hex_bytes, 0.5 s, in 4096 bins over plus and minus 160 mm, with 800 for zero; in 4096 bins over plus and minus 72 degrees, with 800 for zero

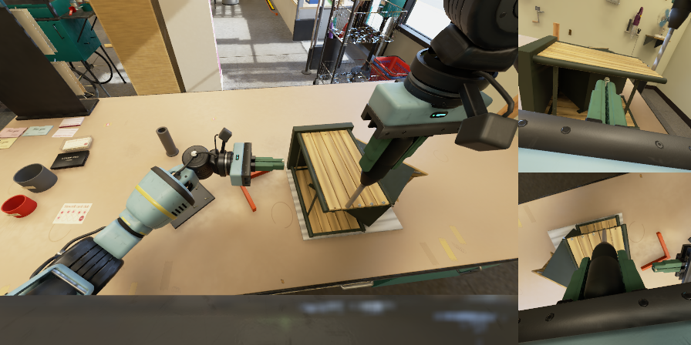R 193 239 210, -1 100 1, -99 0 -11, 36. L 52 394 335, 100 0 -2, -2 0 -100, 2. Base. Head 0 52. Camera 567, 0 79 62, 100 0 0

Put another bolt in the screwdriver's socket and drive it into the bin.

7FC80576C800800800C3B800800800800800800FFD800800800800800
